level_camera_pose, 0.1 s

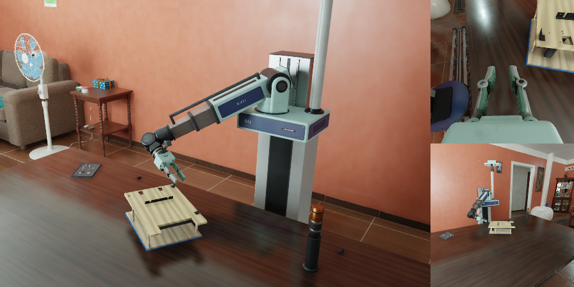R -135 726 1547, 60 44 -67, -75 1 -67, 27. Base. Camera 792, 1 35 94, 100 -3 0
R466682637560544433425501433027 B500500500

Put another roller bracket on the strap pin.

B500439500
